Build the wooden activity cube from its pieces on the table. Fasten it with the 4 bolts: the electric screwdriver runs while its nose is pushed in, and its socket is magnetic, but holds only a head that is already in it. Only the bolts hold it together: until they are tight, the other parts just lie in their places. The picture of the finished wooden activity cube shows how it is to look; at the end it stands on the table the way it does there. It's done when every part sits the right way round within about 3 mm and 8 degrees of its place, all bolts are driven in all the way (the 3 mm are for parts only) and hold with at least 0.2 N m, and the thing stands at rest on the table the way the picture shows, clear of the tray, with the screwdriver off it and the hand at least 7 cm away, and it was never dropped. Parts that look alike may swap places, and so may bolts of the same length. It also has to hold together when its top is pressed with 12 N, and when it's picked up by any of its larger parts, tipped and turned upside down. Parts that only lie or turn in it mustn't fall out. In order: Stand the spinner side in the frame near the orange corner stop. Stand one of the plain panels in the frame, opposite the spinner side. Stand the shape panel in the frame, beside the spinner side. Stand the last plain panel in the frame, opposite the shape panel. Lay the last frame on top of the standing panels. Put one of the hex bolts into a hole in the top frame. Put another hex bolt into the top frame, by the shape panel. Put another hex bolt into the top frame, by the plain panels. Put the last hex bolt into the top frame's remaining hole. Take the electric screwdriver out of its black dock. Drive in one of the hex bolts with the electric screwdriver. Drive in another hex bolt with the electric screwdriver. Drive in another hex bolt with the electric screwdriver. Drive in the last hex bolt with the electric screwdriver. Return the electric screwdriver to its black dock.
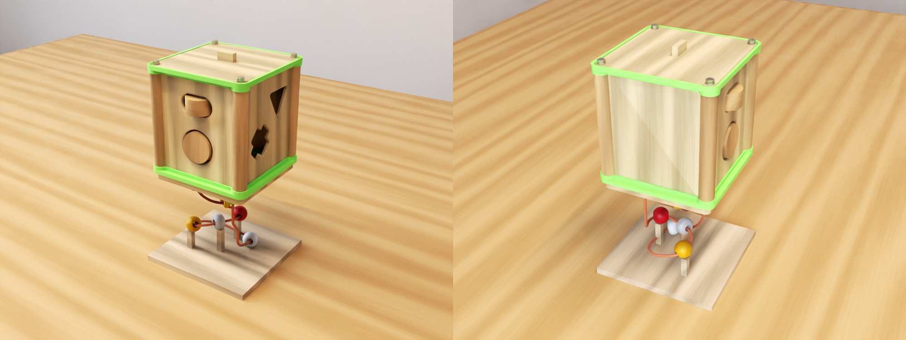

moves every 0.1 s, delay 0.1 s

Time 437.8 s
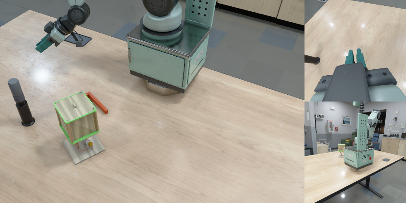C544 R392686516423564494493500600012e446569534

R505508546500522494500
R508509545500523495500e501500503
R512510543499523495500
R516511540498523494500
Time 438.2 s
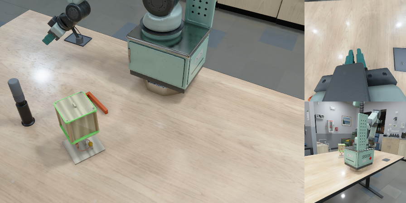C544 R395690536431570518526500597012e446569535

R517510537498523495500
R518510535498523495500
R520509532497523495500
R522509532496525495500e500501503
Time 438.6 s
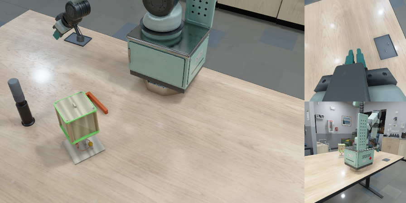C544 R402694553446576537557500582012e446570536

R524509530496525496500
R525508527496525496500
R525508522495525496500
R526508518494525497500
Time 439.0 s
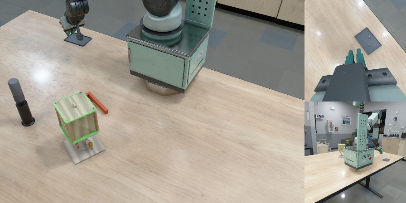C544 R413698565467581548583500556012e446570537

R526507516494526497500e499502500
R525506513494526497500
R524506510494526498500
R522507507494527499500e498503502
